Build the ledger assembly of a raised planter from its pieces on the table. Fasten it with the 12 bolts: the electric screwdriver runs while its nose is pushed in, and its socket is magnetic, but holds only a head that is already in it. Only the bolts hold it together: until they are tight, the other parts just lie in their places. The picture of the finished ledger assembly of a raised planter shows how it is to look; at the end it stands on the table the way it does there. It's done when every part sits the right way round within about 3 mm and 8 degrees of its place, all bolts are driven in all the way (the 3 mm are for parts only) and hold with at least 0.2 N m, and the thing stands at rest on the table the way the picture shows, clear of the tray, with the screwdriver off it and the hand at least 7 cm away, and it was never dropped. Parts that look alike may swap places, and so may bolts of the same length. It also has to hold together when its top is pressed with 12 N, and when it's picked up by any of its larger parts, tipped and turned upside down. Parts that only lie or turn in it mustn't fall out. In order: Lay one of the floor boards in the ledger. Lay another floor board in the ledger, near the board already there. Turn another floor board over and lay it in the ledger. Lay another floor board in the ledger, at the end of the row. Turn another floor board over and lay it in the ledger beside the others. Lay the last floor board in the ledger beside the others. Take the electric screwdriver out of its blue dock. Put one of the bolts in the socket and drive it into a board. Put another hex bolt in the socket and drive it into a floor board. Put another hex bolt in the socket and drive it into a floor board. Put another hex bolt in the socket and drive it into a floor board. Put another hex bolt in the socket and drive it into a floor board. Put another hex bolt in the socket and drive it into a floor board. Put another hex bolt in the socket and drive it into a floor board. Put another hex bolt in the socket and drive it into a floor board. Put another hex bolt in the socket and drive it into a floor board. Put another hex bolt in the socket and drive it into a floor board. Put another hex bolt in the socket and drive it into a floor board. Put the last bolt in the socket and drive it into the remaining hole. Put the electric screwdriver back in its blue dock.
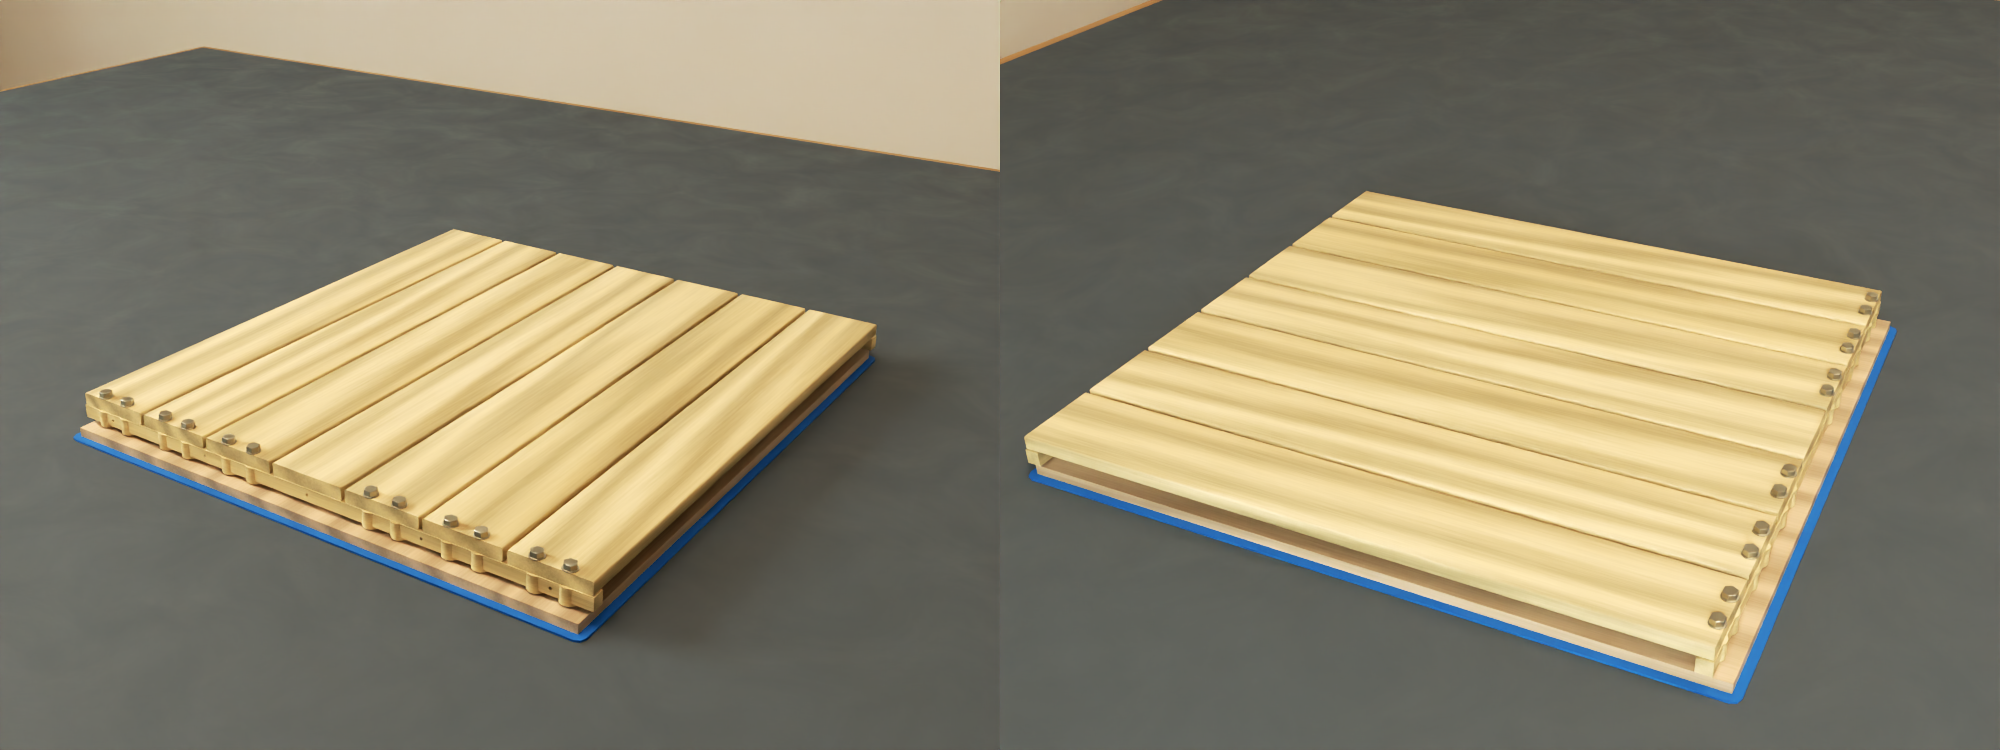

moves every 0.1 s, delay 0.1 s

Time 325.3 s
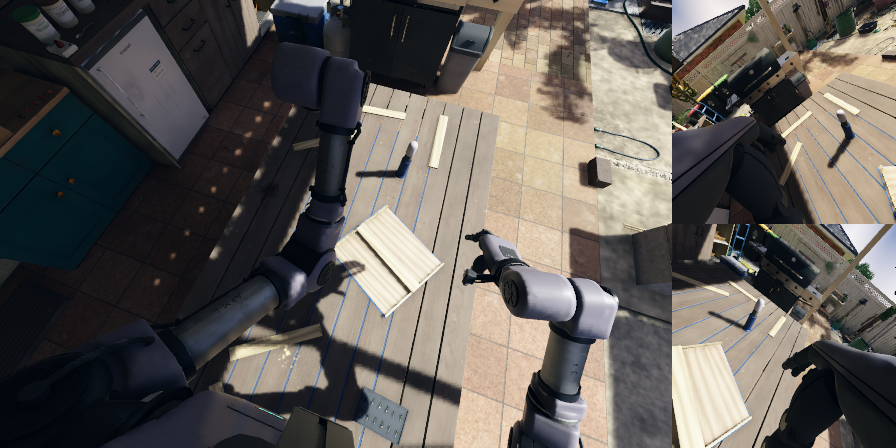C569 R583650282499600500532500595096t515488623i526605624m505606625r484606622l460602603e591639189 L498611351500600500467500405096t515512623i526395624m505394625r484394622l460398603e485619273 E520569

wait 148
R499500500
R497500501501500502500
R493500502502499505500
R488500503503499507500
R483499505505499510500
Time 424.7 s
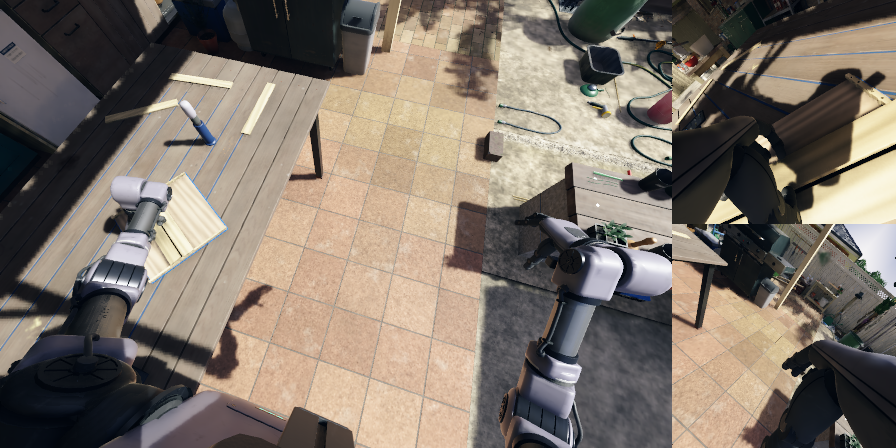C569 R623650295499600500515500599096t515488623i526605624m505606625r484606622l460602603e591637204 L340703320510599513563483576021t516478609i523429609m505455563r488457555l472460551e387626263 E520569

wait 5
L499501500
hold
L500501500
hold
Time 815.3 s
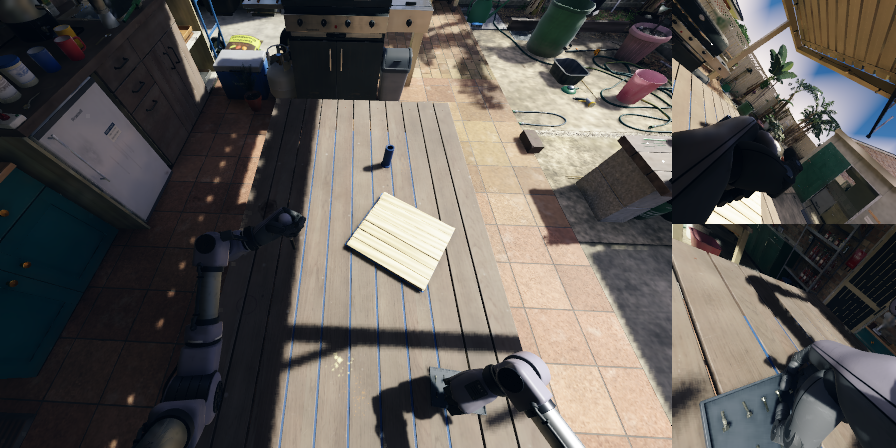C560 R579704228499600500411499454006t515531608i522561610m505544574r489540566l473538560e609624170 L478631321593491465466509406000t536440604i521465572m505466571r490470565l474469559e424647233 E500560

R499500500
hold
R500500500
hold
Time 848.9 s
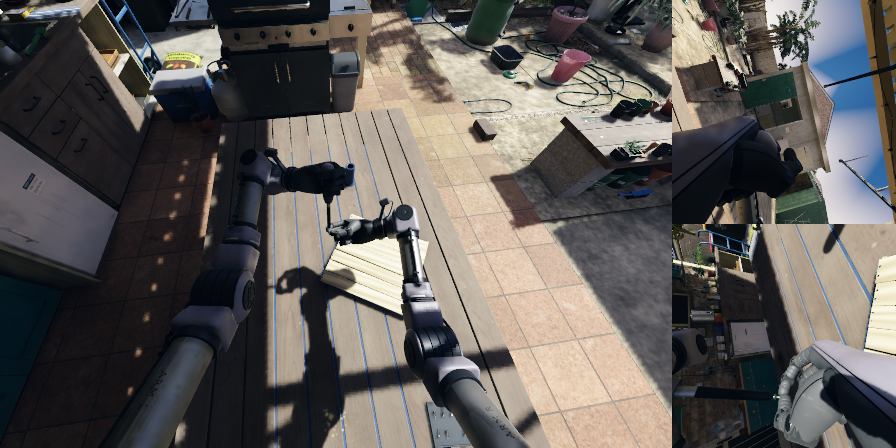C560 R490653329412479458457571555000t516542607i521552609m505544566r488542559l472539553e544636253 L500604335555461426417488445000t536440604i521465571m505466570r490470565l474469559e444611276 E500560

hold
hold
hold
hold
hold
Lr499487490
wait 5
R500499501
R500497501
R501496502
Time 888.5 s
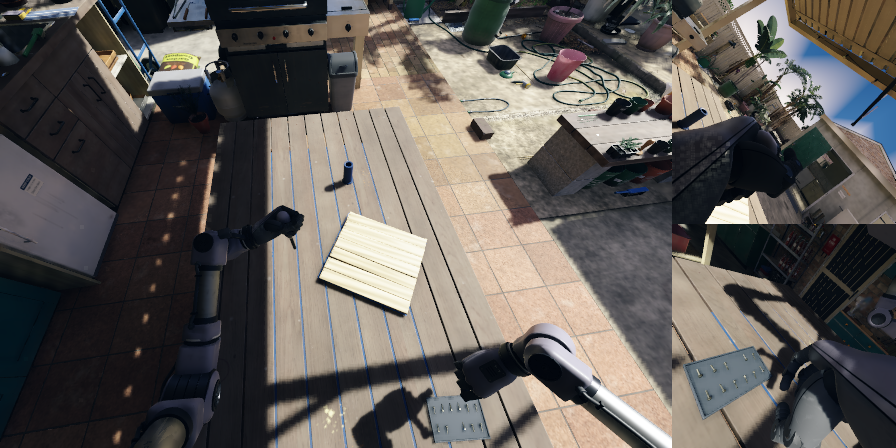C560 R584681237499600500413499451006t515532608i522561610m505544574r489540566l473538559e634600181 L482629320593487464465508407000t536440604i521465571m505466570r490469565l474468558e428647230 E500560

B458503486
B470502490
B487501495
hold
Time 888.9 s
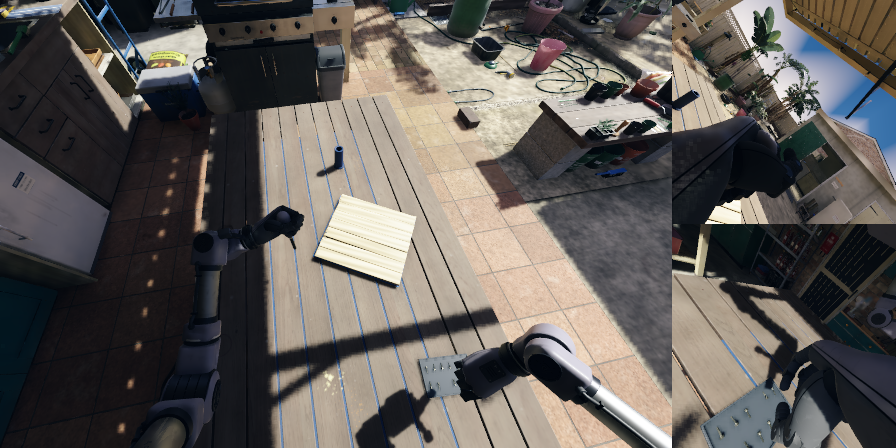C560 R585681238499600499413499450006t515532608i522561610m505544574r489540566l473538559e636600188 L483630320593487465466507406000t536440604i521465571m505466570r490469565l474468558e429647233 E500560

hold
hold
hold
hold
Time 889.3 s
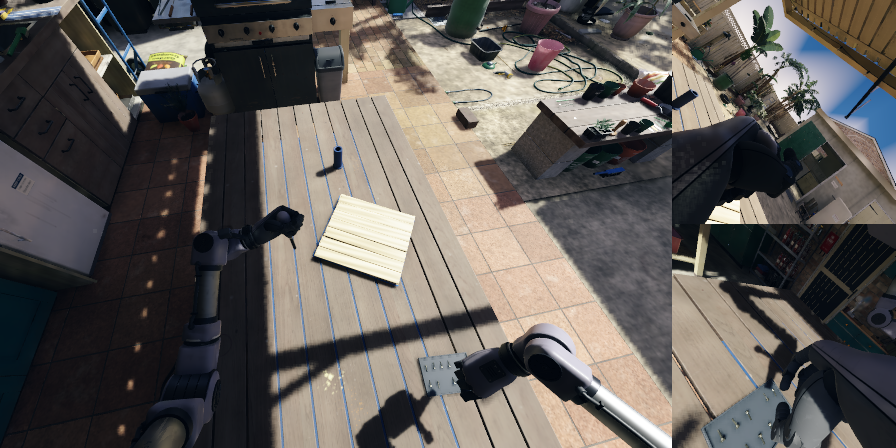C560 R585681240499600500413499450006t515532608i522561610m505544574r489540566l473538559e636600189 L483630322593487466466507406000t536440604i521465571m505466570r490469565l474468558e429647234 E500560

hold
hold
hold
hold
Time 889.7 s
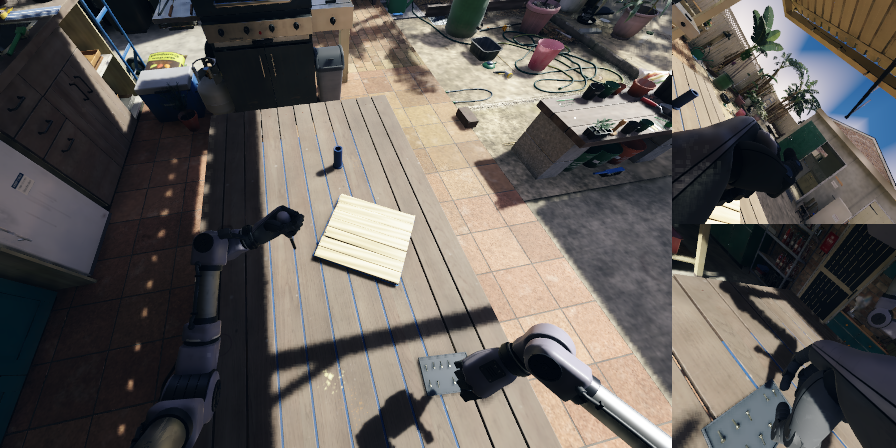C560 R585683241499600500413499450006t515532608i522561610m505544574r489540566l473538559e636602190 L482632323593487466466507406000t536440604i521465571m505466570r490469565l474468558e429649235 E500560

hold
R500501500
R502512500
R503525500
R502536499
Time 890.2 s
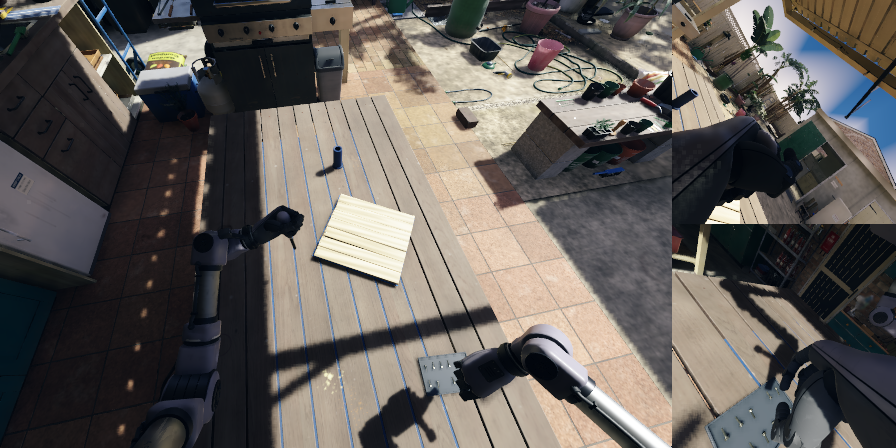C560 R586687241499600500413499450006t515532608i522561610m505544574r489540566l473538559e633606188 L482632323593487466466507406000t536440604i521465571m505466570r490469565l474468558e428649235 E500560

R503540499
R503537500 Lm500491487
R502529501
R501517501
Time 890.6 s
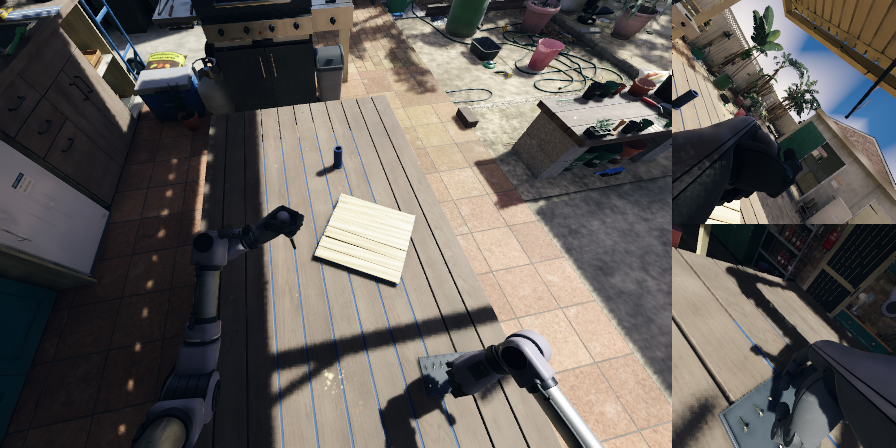C560 R586703241498600500413499450006t515532608i522561610m505544574r489540566l473538559e616628181 L482632323593487466466507406000t536440604i521465571m505466570r490469565l474468558e429649235 E500560

hold
hold
R500500500
hold
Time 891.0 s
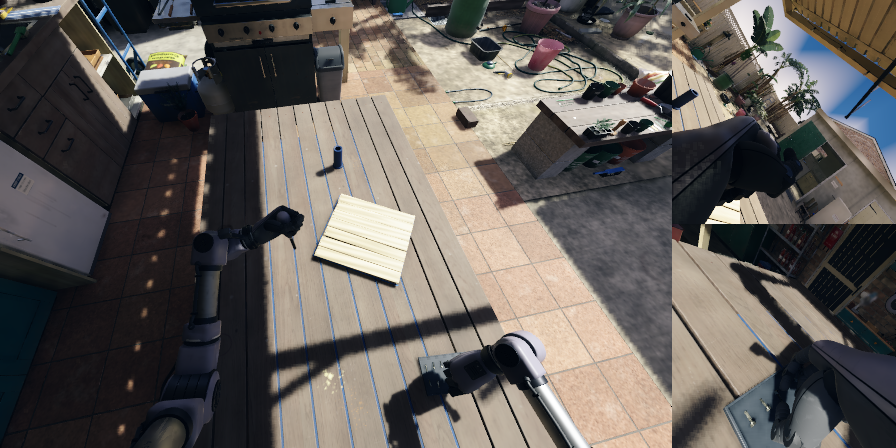C560 R587706241499600500413499450006t515532608i522561610m505544574r489540566l473538559e612633181 L482632323593487466466507406000t536440604i521465571m505466570r490469565l474468558e429649235 E500560

Ll498491491
hold
hold
R500500500
hold
hold
Ll498491490
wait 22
Ll498491489
hold
hold
hold
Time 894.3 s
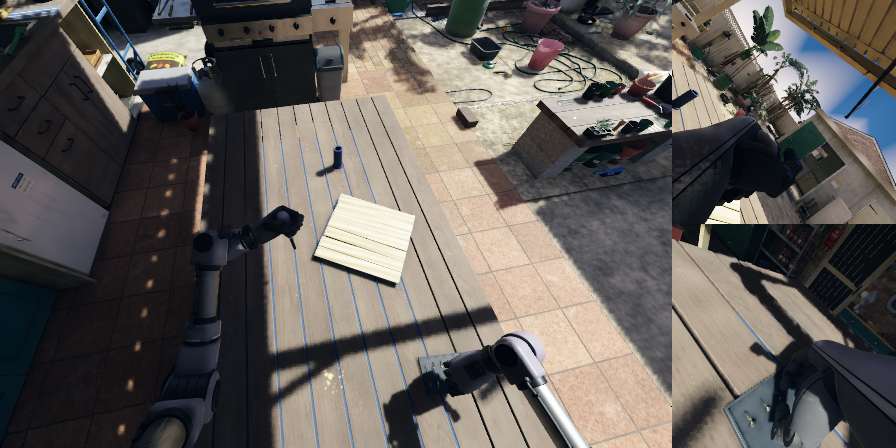C560 R587706241499600500413499450006t515532608i522561610m505544574r489540566l473538559e612633181 L482632323593487466466507406000t536440604i521465571m505466570r490469565l474468558e429649235 E500560

hold
hold
hold
hold
hold
hold
hold
Ll498491490
hold
hold
hold
hold
hold
hold
hold
hold
hold
hold
hold
hold
hold
hold
hold
hold
hold
hold
hold
Li501491485
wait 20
Ll498491491
hold
hold
hold
hold
hold
hold
Ll498491490
Lm501492487
hold
hold
hold
hold
hold
hold
hold
hold
hold
hold
hold
hold
hold
hold
hold
hold
hold
hold
Ll498491489
hold
hold
hold
hold
hold
hold
hold
hold
hold
hold
hold
Ll498491490
hold
hold
hold
hold
hold
hold
hold
hold
hold
hold
hold
hold
hold
R497502500500502500500
R494504499500505500500
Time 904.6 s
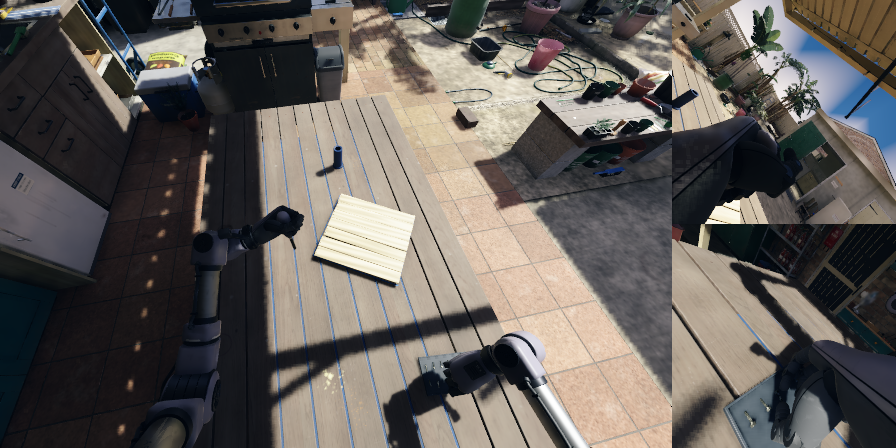C560 R586706241499600500413499450006t515532608i522561610m505544574r489540566l473538559e612633181 L482632323593487466466507406000t536440604i521465571m505466570r490469565l474468558e429649235 E500560

R495503499500504500500
R498501500
hold
hold
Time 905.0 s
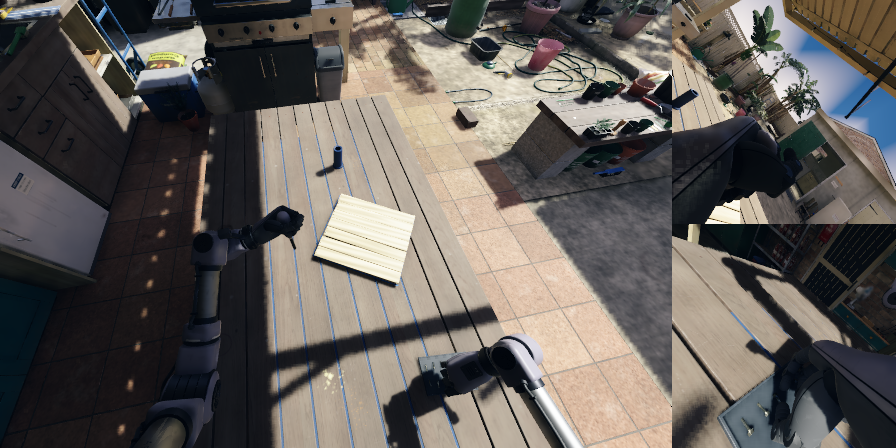C560 R585707241499600500411499454006t515532608i522561610m505544574r489540566l473538559e610633180 L482632323593487466466507406000t536440604i521465571m505466570r490469565l474468558e429649235 E500560

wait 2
R500502500
R500505500
R500505500
R500504500
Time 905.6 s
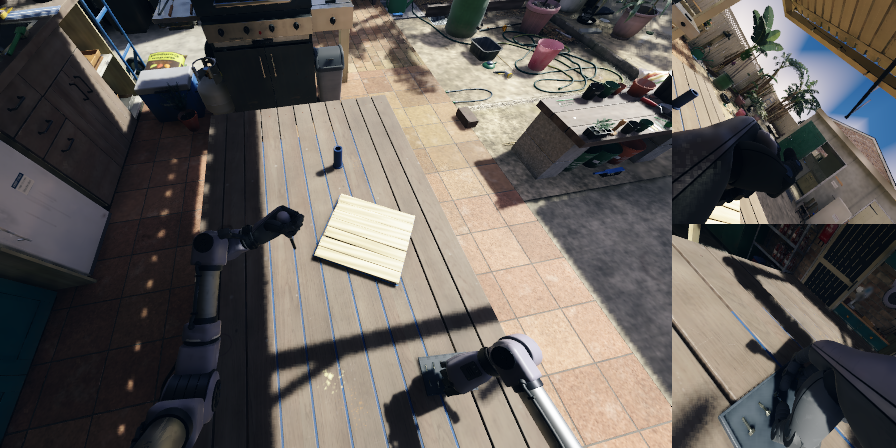C560 R585708240499600500411499454006t515532608i522561610m505544574r489540566l473538559e609634180 L482632323593487466466507406000t536440604i521465571m505466570r490469565l474468558e429649235 E500560

R500504500
R500504499
R500500500
Li501492484
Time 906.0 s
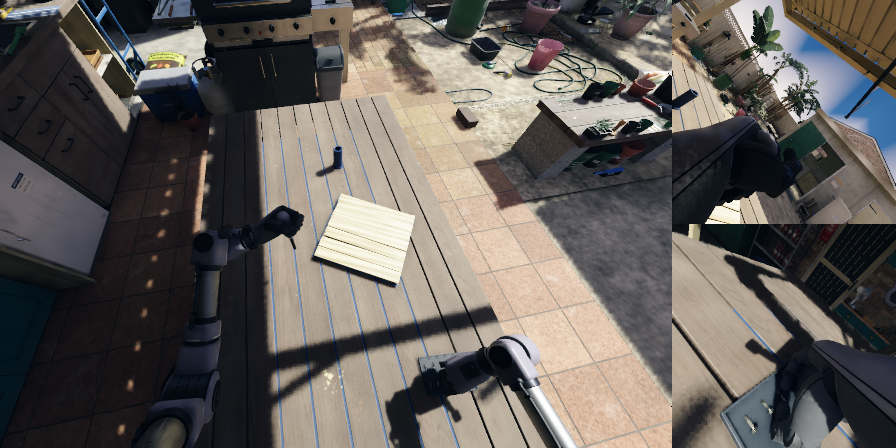C560 R585709241499600500411499454005t515532608i522561609m505544574r489540566l473538559e608635180 L482632323593487466466507406000t536440604i521465571m505466570r490469565l474468558e428649235 E500560

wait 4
Rt500501500i500499500
hold
R499501500t501504498i500496498m500500498r500500498l500500498
Rt501506498i500495497m500500497r500500497 Ll498491491
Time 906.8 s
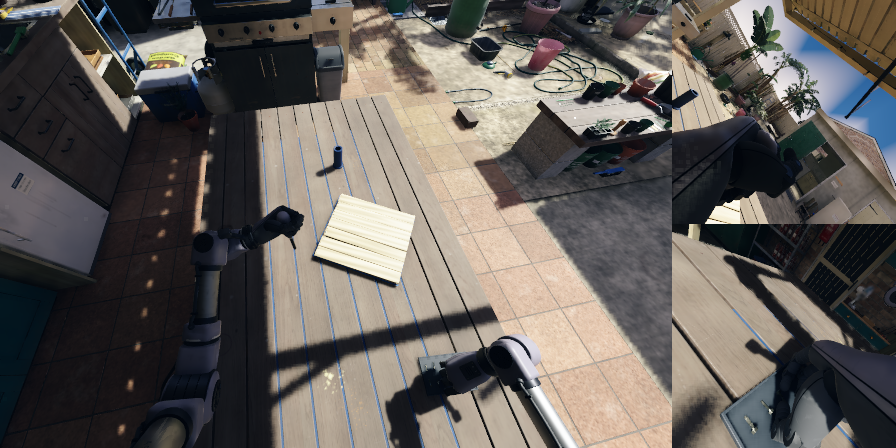C560 R585709240499600500411499454004t515533608i522560609m505544574r489540566l473538559e608635180 L482632323593487466466507406000t536440604i521465571m505466570r490470565l474468558e429649235 E500560

R500501500m500500497l500500497
R500501500i500497499m500500497r500500497
R500501500t500500501i500500501m500500497r500500497l500500498
R500501500t500502500i500498501m500500497l500500498
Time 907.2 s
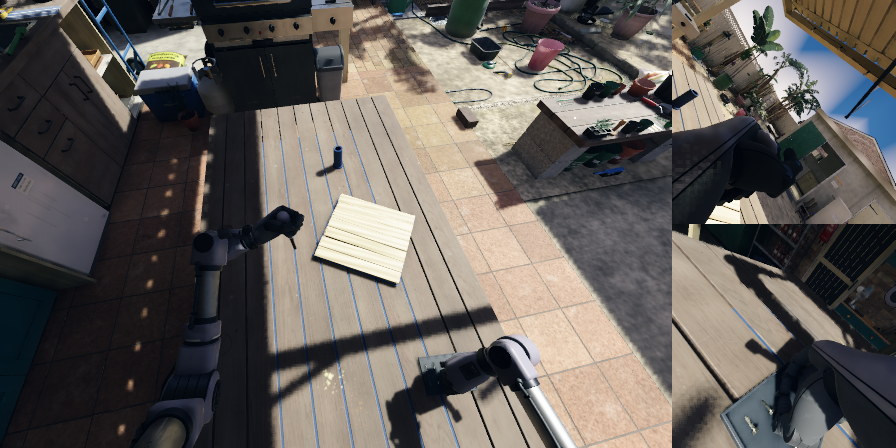C560 R585709240499600500411499454000t516538606i522555607m505544570r489540562l473538556e608635180 L482632323593487466466507406000t536440604i521465571m505466570r490469565l474468559e429649235 E500560

R500502501t500502500i500498500m500500497r500500497l500500498
Rt500503500i500497500m500500497l500500498
Rm500500497r500501497l500501498
Rt499500501i500500501m500500497l500501498
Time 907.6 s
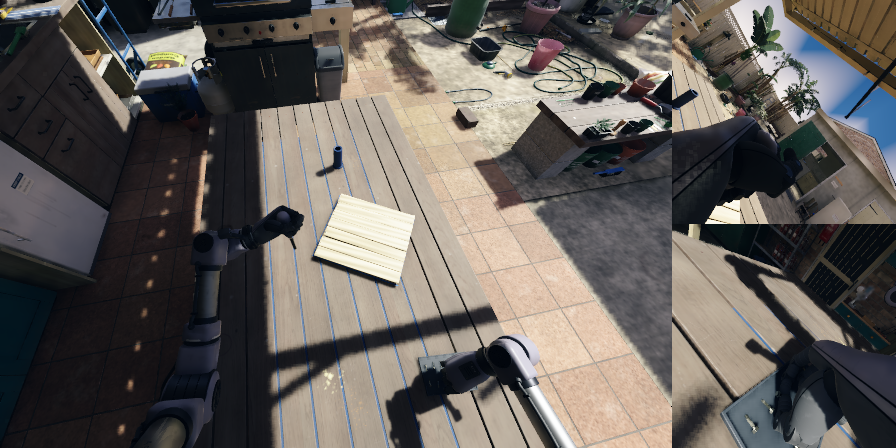C560 R585710241499600500411499454000t517540606i521553607m505544566r488541558l473538554e608636180 L482632323593487466466507406000t536440604i521465571m505466570r490469565l474468558e428649235 E500560

Rt500501500i500499500m500501498r500501499 Ll498491490
Rt500502500i500498500r500501499l500501499
Ri500497499m500501499l500501499
R500501500r500501499
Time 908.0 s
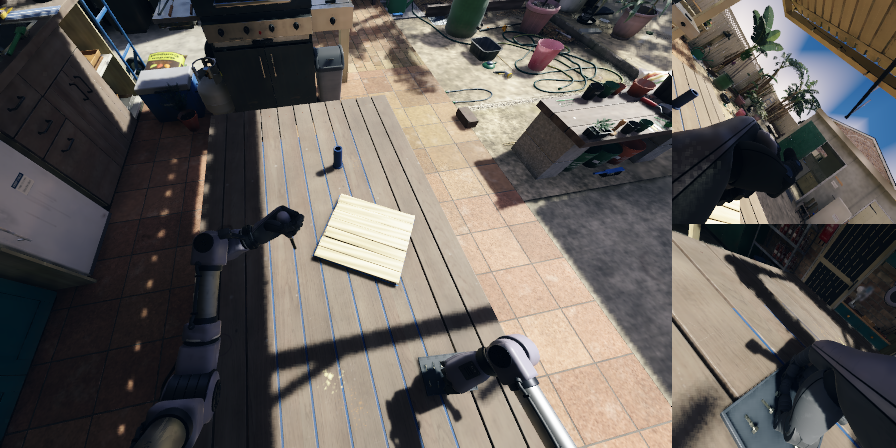C560 R585710241499600500411499454000t516540606i521553607m505545564r488542557l472539552e608636180 L482632323593487466466507406000t536440604i521465571m505466570r490469565l474468558e428649235 E500560

Rt500503499l500501499
Ri500497499r500501499
hold
hold
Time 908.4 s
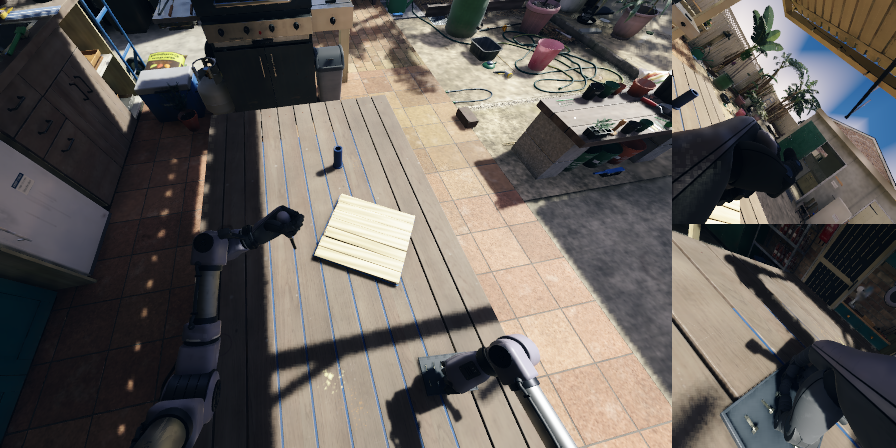C560 R585709241499600500411499454000t516541606i521553608m505545563r488543556l472540551e608635180 L482632323593487466466507406000t536440604i521465571m505466570r490469565l474468558e429649235 E500560

Rt500501501i500498500m500500501r500499501l500500501
Rt500501500m500499502r500499502l500499501
R500499500l500499502
R499496500m500500502r500499502
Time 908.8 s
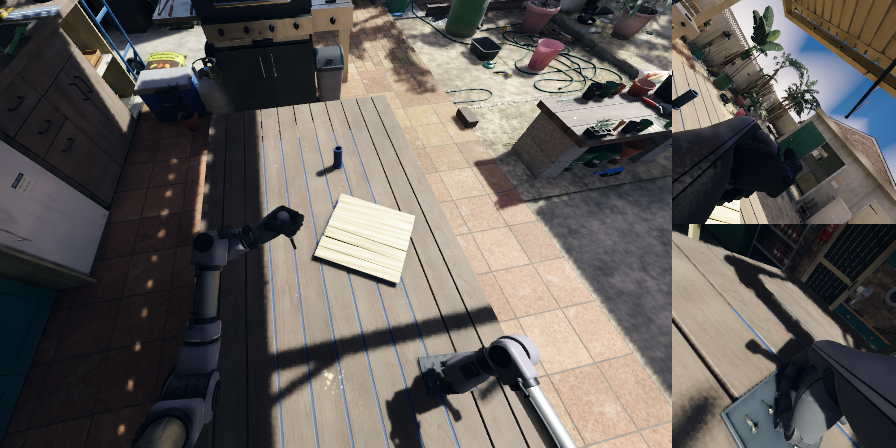C560 R585709241499600500411499454000t516541607i521553608m505544564r488542557l472540552e608635180 L482632323593487466466507406000t536440604i521465571m505466570r490469565l474468558e428649235 E500560

R499492500t501502500i500497499m500500501
R500490500m500500501 Li501491485
R500492500
Rt501503499i500497498
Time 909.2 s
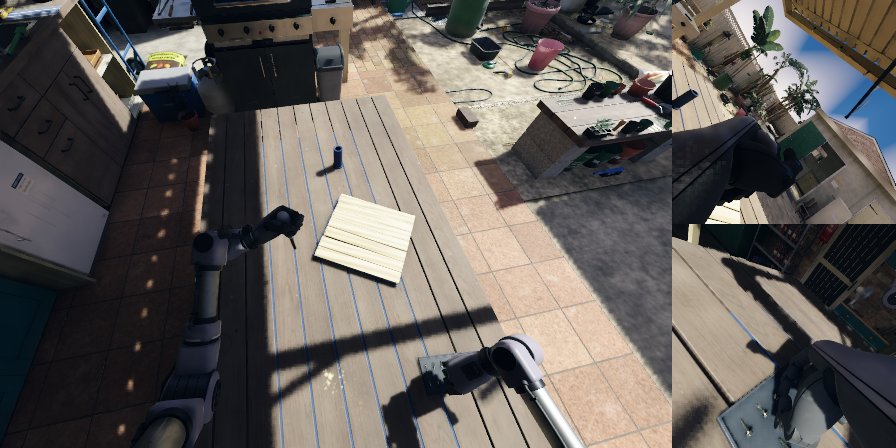C560 R585706240500600500411500454000t516541607i521552609m505544566r488541559l472539553e611633179 L482632323593487466466507406000t536440604i521465571m505466570r490469565l474468558e429649235 E500560

hold
hold
hold
hold
hold
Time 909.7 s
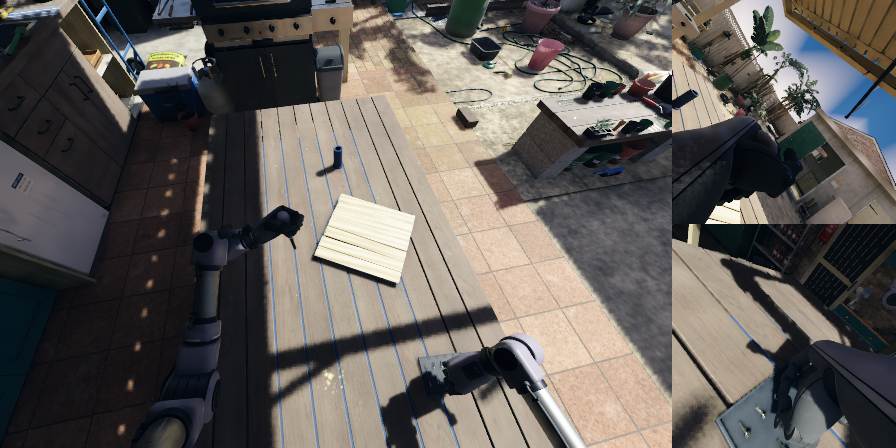C560 R585705240499600500411499454000t516541607i521552609m505544566r488541559l472539553e611632179 L482632323593487466466507406000t536440604i521465571m505466570r490469565l474468558e429649235 E500560

hold
Lm501491488
hold
Ll498491489
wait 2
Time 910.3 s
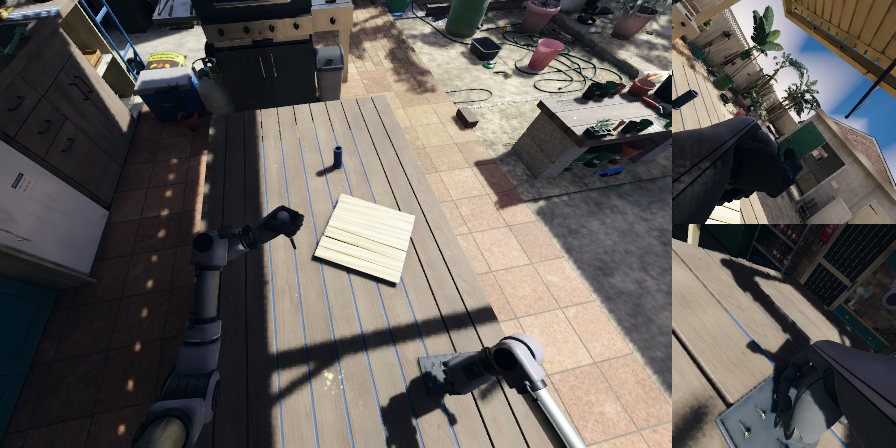C560 R585705240499600500411499454000t516541607i521552609m505544566r488541559l472539553e611632179 L482632323593487466466507406000t536440604i521465571m505466570r490469565l474468558e429649235 E500560

hold
hold
hold
hold
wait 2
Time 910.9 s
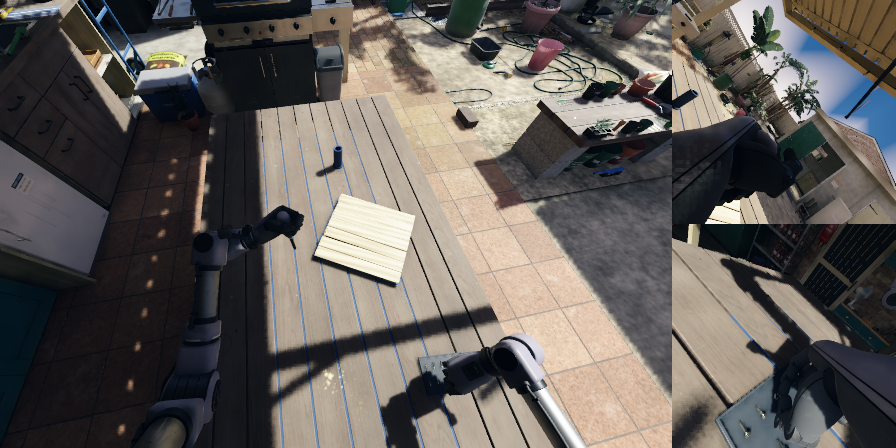C560 R585706240499600500411499454000t516541607i521552609m505544566r488541559l472539553e611632179 L482632323593487466466507406000t536440604i521465571m505466570r490469565l474468558e429649235 E500560

Ri500496498 Lm501491487
hold
hold
hold
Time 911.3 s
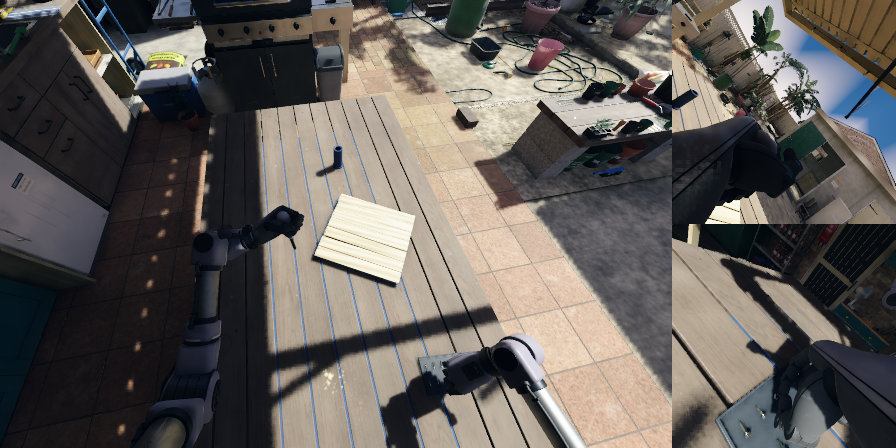C560 R585706240499600500411499454000t516541607i521552609m505544566r488541559l472539553e611632179 L482632323593487466466507406000t536440604i521465571m505466570r490469565l474468558e429649235 E500560

hold
hold
hold
Ll498491490
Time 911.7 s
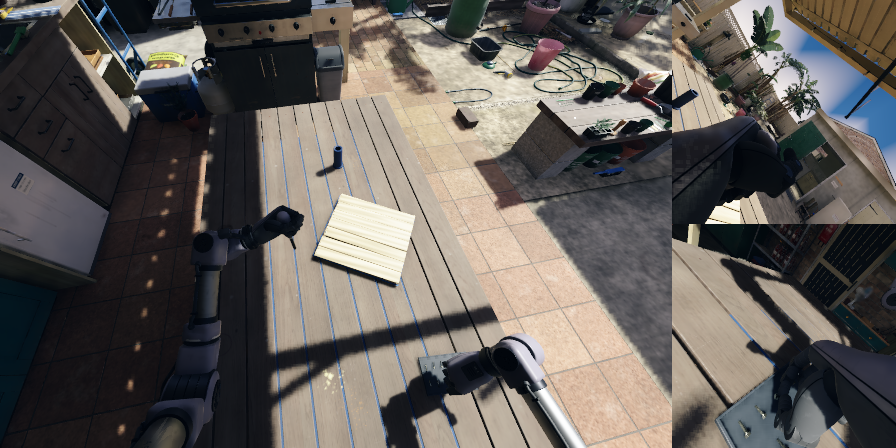C560 R585706240499600500411499454000t516541607i521552609m505544566r488541559l472539553e611632179 L482632323593487466466507406000t536440604i521465571m505466570r490469565l474468558e429649235 E500560

hold
hold
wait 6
Rt502503499
hold
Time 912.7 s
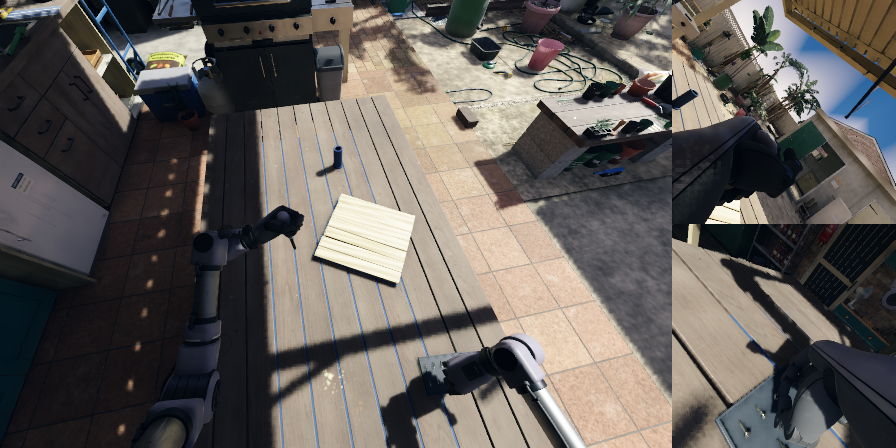C560 R585706240499600500411499454000t516541607i521552609m505544566r488541559l472539553e611632179 L482632323593487466466507406000t536440604i521465571m505466570r490469565l474468558e429649235 E500560

hold
hold
Ri500496497
hold
hold
hold
Lm501492487
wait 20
R500495501 L502495502499501500500
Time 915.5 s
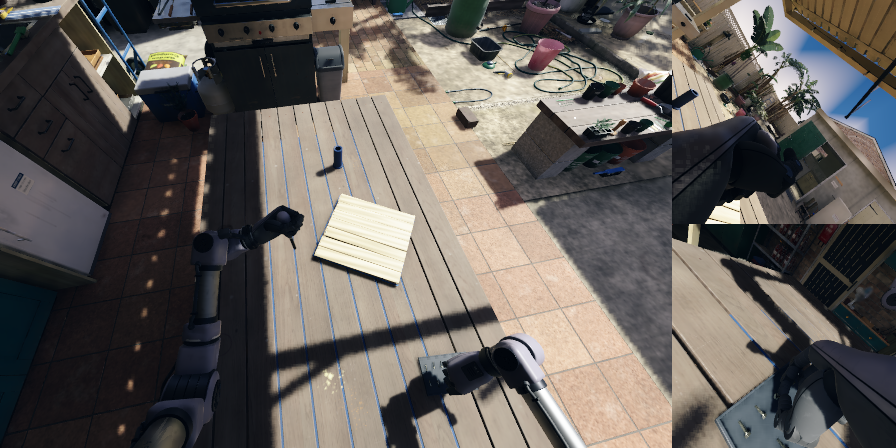C560 R585706240499600500411499454000t516541607i521552609m505544566r488541559l472539553e611632179 L482632323593487466466507406000t536440604i521465571m505466570r490469565l474468558e429649235 E500560

R499481502499501500500 L508486508497503500500
R497470505497504500500 L514476514495505500500
R493469512494508501500 L517468518493507500500l498491491
R487474516491511501500 L517465518493507500500
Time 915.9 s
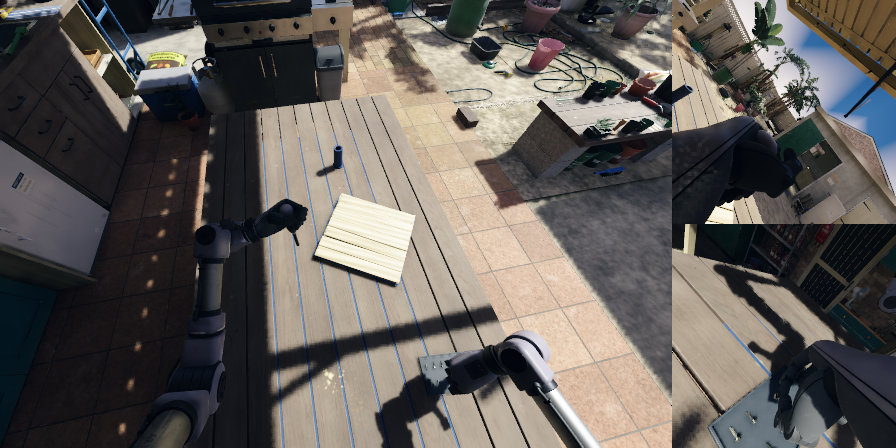C560 R584698241500600498410499457000t516541607i521552609m505544566r488541559l472539553e618627181 L485626327591485462462503407000t536440604i521465571m505466570r490469565l474468558e432647241 E500560

R483482518489513501500 L517464519493507500500
R483489518488513501500 L519466518492507500500
R483492518488513502500 L520466518492507499500
R483493518488514502500 L521464519492507499500
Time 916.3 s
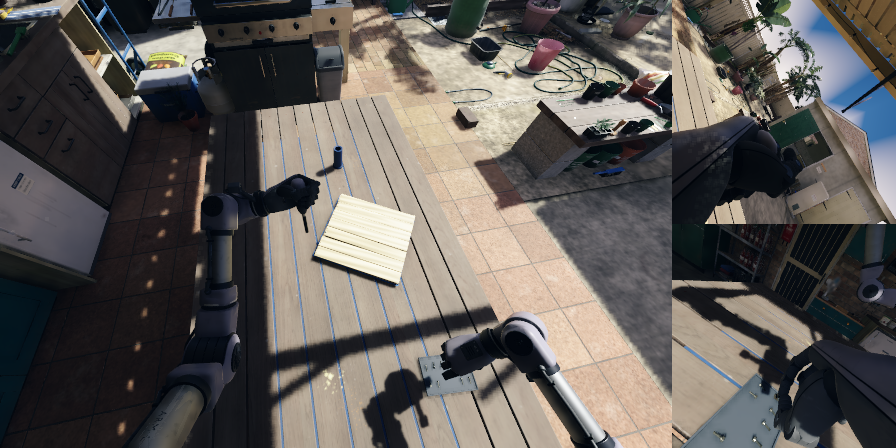C560 R577689248497598482404492474000t516541607i521552609m505544566r488541559l472539553e616631188 L493611334586479454452493412000t536440604i521465571m505466570r490469565l474468558e439640254 E500560

R484493519488514502500 L520464519492507500500
R484493519488513502500 L518467517493507500500
R483493519488513502500 L515470514493506500500
R482493519488513502500 L511477510495504500500
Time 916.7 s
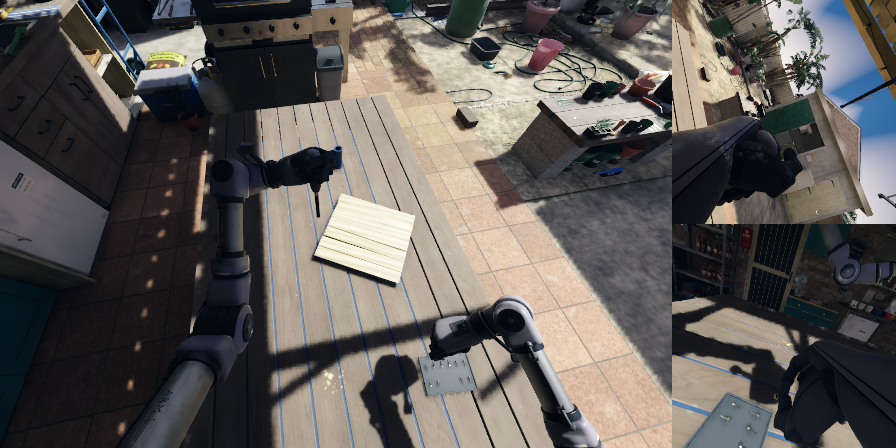C560 R570686255488593466401487497000t516541607i521552609m505544566r488541559l472539553e608639196 L501596342580471448442484420000t536440604i521465571m505466570r490469565l474468558e446629267 E500560

R482493518488512502500 L506489504498502500500l498491490
R482493518488512502500
R482494518488512502500 L499500500
R482494518488513502500
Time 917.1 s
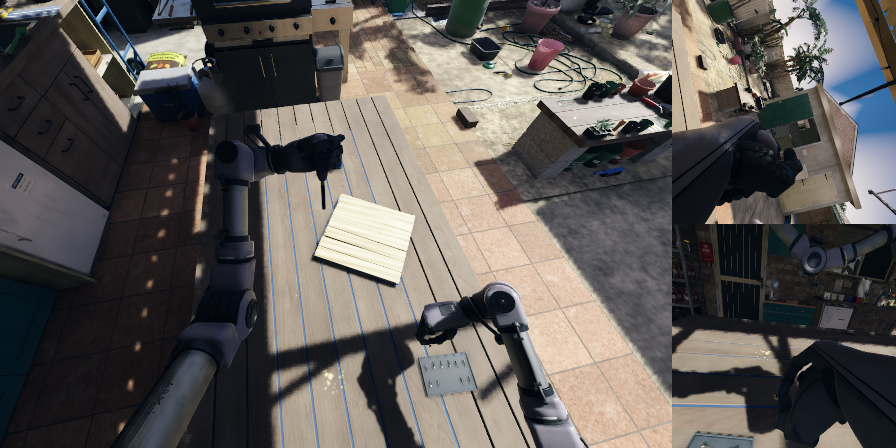C560 R561682263478585452403485518000t516541607i521552609m505544566r488541559l472539553e600645204 L504590344578468446439480423000t536440604i521465571m505466570r490469565l474468558e448624271 E500560

R483494518488512503500
R484494519487512503500
R484494519487512503500
R483494518487511503500
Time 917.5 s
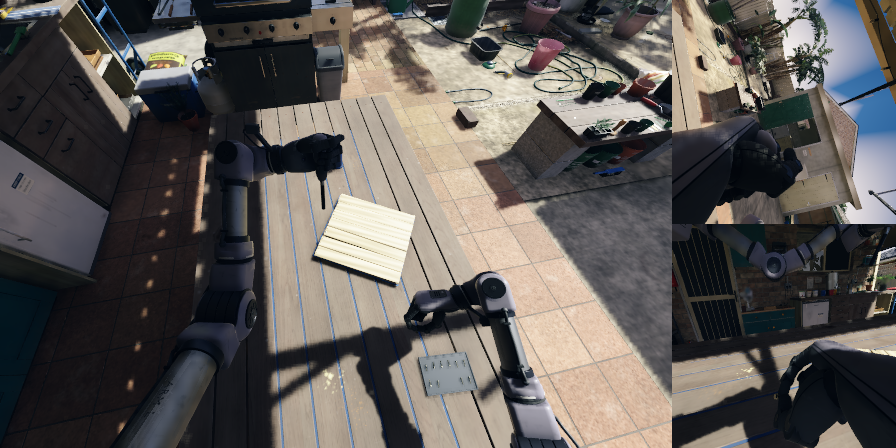C560 R553679271465573441409487538000t516541607i521552609m505544566r488541559l472539553e593648211 L504590344578468446439480423000t536440604i521465571m505466570r490469565l474468558e448624271 E500560

R483494518487511503500
R482494519487511503500
R482495518487511503500
R481496518486510503500
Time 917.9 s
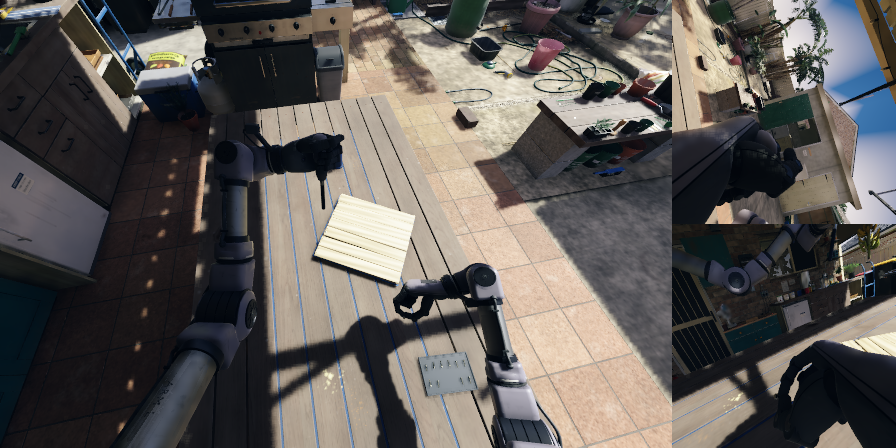C560 R545676279452558435417493555000t516541607i521552609m505544566r488541559l472539553e587650218 L504590344578468446439480423000t536440604i521465571m505466570r490469565l474468558e448624271 E500560

R481496519485510503500
R481496519486510502500
R481496518486510502500
R482497518486509502500t501502500 Li501492484
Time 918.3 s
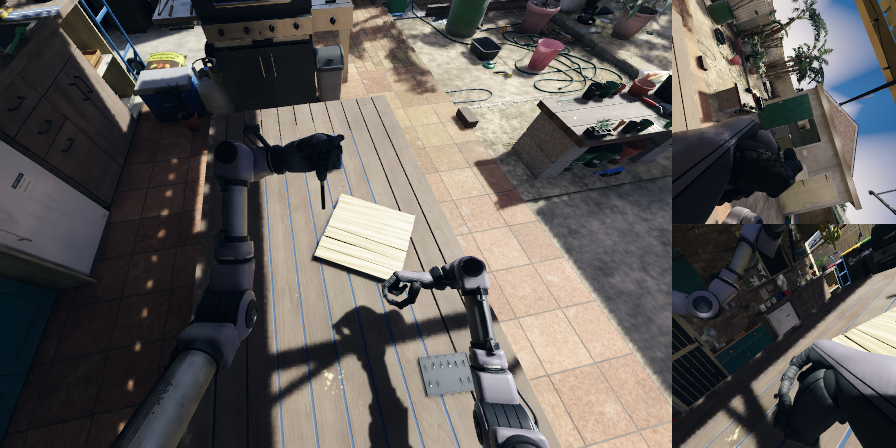C560 R535673288438538432428505569000t517541607i521552609m505544566r488541559l472539553e579651224 L504590344578468446439480423000t536440604i521465571m505466570r490469565l474468558e448624271 E500560

R482497519485509502500
R480496519485509502500
R480496518485509502500
R481498517484509502500
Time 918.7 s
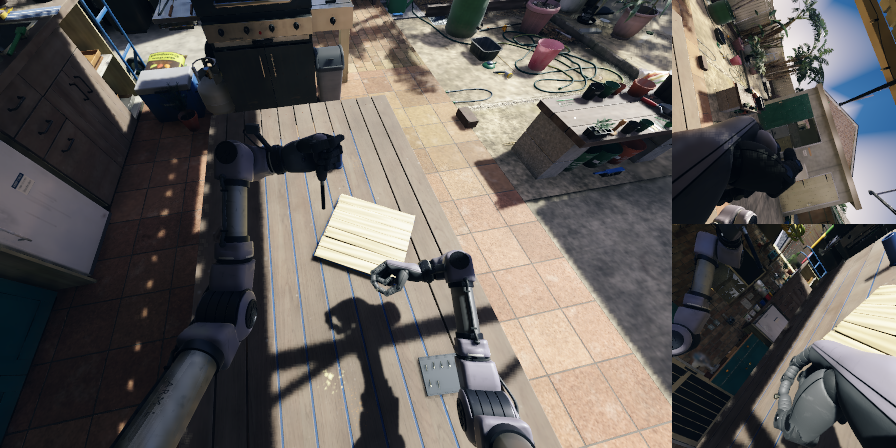C560 R527671295429523433436518574000t517542608i521552609m505544566r488541559l472539553e574651228 L504590344578468446439480423000t536440604i521465571m505466570r490469565l474468558e448624271 E500560

R481498518485508502500
R480498519484508501500 Ll498491489
R480497519484508500500 Lm501491488
R480497519484508500500
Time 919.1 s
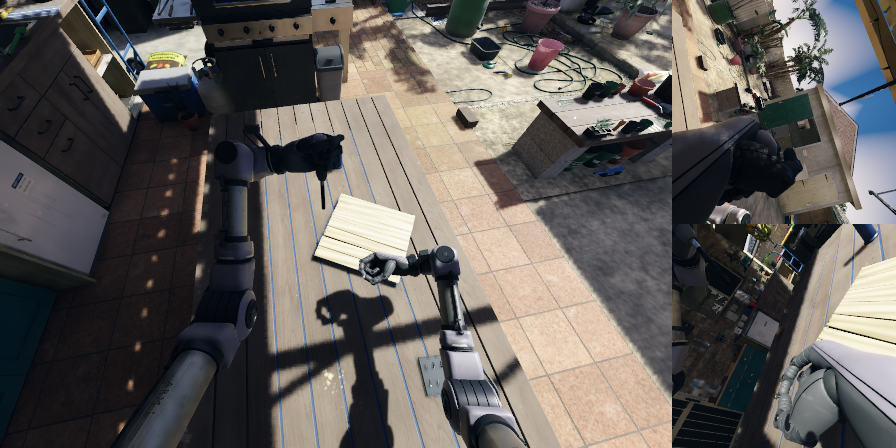C560 R517669304420503440445537575000t517542608i521552609m505544566r488541559l472539553e565651234 L504590344578468446439480423000t536440604i521465571m505466570r490469565l474468558e448624271 E500560

R480498519484508500500
R480498519484507500500 Lm501491488
R480498519484507500500
R481498518485507499500
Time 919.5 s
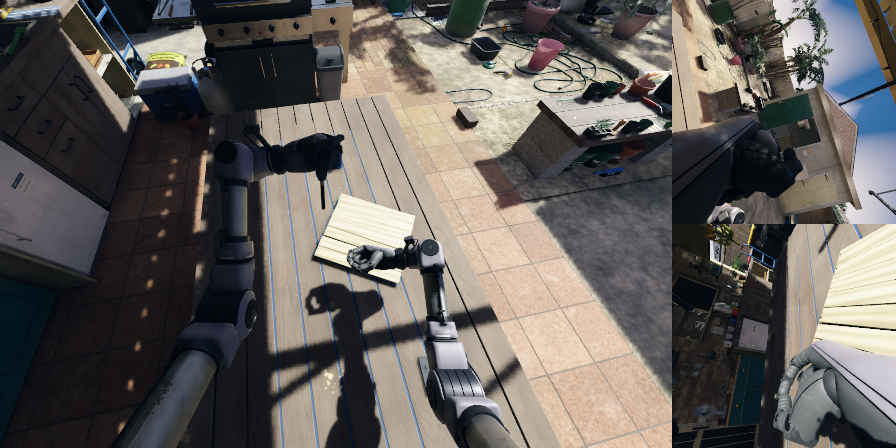C560 R509668312415490449452553570000t517542608i521552609m505544566r488541559l472539553e560650237 L504590344578468446439480423000t536440604i521465571m505466570r490469565l474468558e448624271 E500560

R481498517485507499500
R485498514488505499500
R493498507494503500500
hold
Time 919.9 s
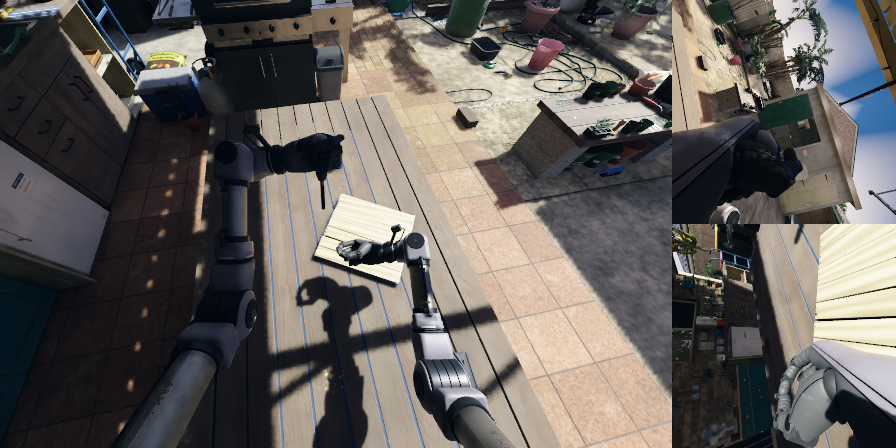C560 R501667319411481460458567561000t517542608i521552609m505544566r488541559l472539553e553648241 L504590344578468446439480423000t536440604i521465571m505466570r490469565l474468558e448624271 E500560

hold
hold
R500500501
Ll498491490 B509500502
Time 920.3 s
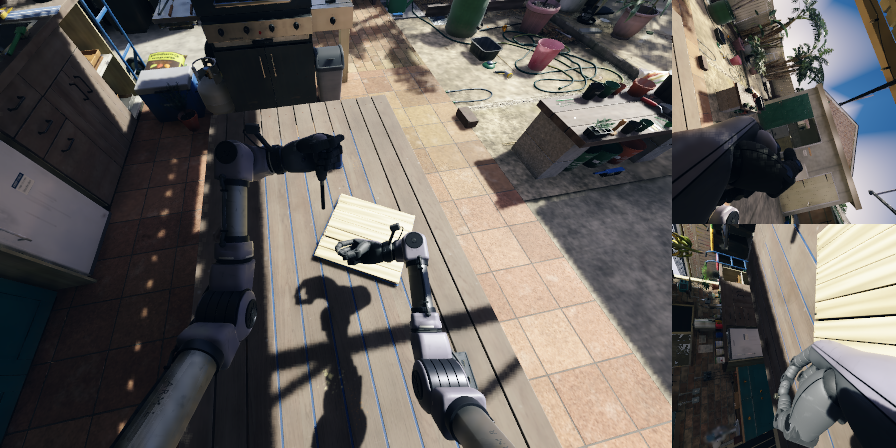C560 R501666320410480461459568560000t517542608i521552609m505544566r488541559l472539553e553648241 L504590344578468446439480423000t536440604i521465571m505466570r490469565l474468558e448624271 E500560

Li501492485 B523499505
B537498507
B543497508
B538498507
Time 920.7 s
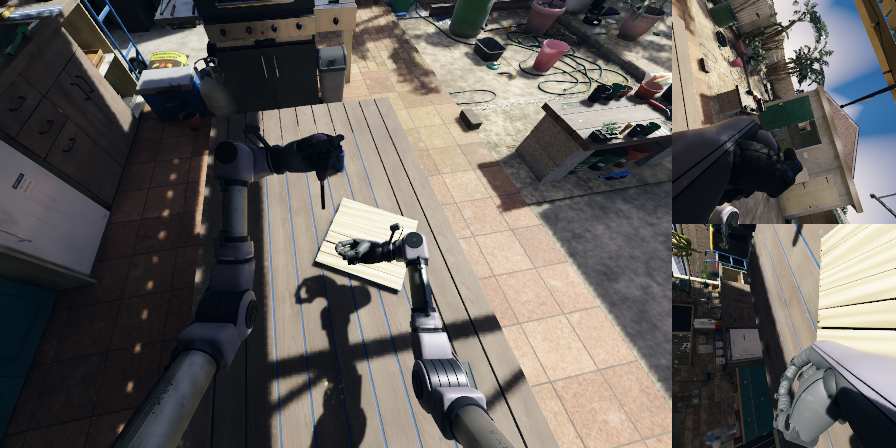C560 R504665320410480461459568560000t517542608i521552609m505544566r488541559l472539553e557647242 L507588344578468447440480423000t536440604i521465571m505466570r490469565l474468558e452622271 E500560

B524499505
hold
hold
hold
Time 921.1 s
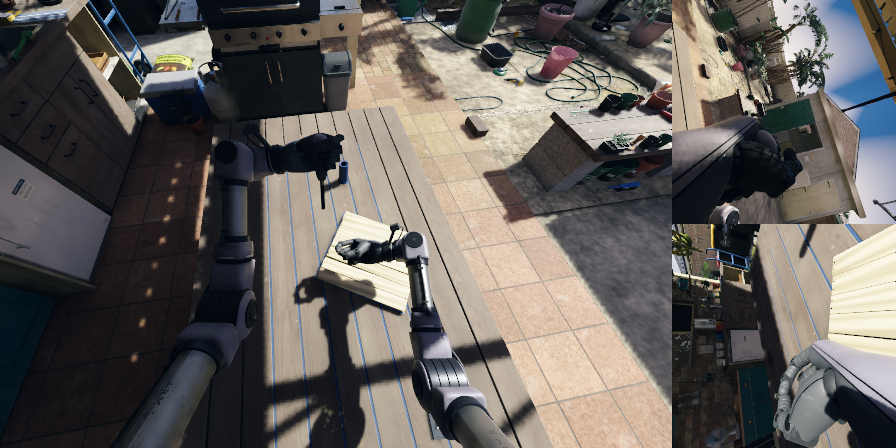C560 R500664321410480461459568561000t517542608i521552609m505544566r488541559l472539553e552646242 L503587345578468446439480423000t536440604i521465571m505466570r490469565l474468558e447622272 E500560

Lr499486491
hold
hold
hold
